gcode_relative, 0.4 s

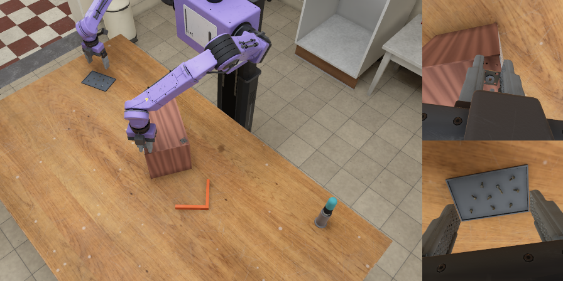R 412 -447 867, 0 0 -100, -40 92 0, 88. L 580 202 988, 0 0 -100, 67 -74 0, 23. Base. Camera 929 951 2122, -39 -44 -81, -74 67 0

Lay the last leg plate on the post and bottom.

T1 G91 G1 X8.6 Y12.5 Z-18.1 A2.6 B-4.5 C12.0 S82.4
T2 G91 G1 X-3.7 Y-6.0 Z-19.2 A0.0 B0.0 C-0.5 S20.2
